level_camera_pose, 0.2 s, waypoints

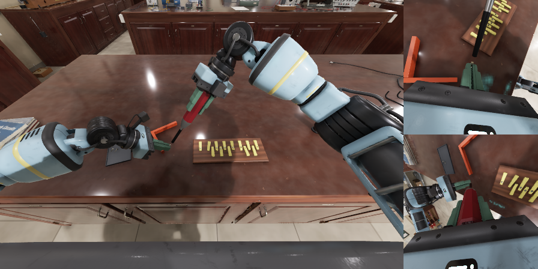R -20 283 347, -55 81 -23, 75 59 30, 33. L -135 433 301, 65 71 26, 38 0 -93, 2. Base. Head 0 50. Camera 505, 0 77 64, 100 0 0
R495571337445581477575559530033 L466608325565571526538500407002 B500500500 E500500

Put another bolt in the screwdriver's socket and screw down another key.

R495571337445580477575559530000 L468607326565571527538500408000
